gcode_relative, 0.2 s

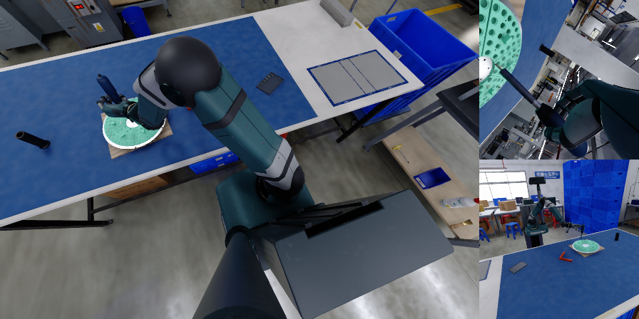R 577 468 211, 97 13 -19, -12 99 8, 24, tips 16 28 124, 22 67 125, 5 67 124. Base. Camera -7 155 707, 34 -12 -93, -33 -95 0

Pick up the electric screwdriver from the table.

G91 G1 X6.0 Y-32.0 Z-7.0 A1.6 B6.5 C-3.2 S9.5
